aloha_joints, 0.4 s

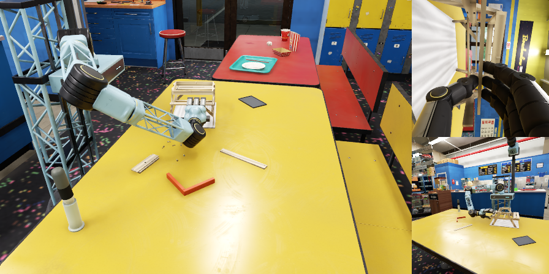R joints 64 90 53 103 16 62 -133, 587 58 113, -9 100 4, 1 -4 100, 2, tips 0 -14 176, 30 11 179, 0 11 179, -30 12 178. Torso joints 520. Base. Camera 826 -1326 729, -12 86 -49, 99 14 -1
[1.122, 1.569, 0.929, 1.805, 0.283, 1.084, -2.319, 0.01, 0.000, -0.014, 0.176, 0.030, 0.011, 0.179, 0.000, 0.011, 0.179, -0.030, 0.012, 0.178, 0.520, 0.000, 0.000, 0.000]

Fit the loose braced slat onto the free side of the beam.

[1.117, 1.575, 0.923, 1.799, 0.280, 1.081, -2.319, 0.00, 0.000, -0.010, 0.175, 0.030, 0.009, 0.178, 0.000, 0.009, 0.178, -0.030, 0.009, 0.178, 0.520, 0.000, 0.000, 0.000]
